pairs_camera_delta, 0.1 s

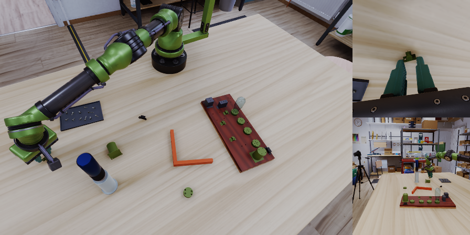R -425 116 570, -42 45 79, -47 63 -62, 21. Camera 588, 7 -56 -83

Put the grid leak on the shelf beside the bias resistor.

position x=+6 y=-7 z=-7 rotation rx=+0.0 ry=+0.1 rz=+0.0 grip=-21
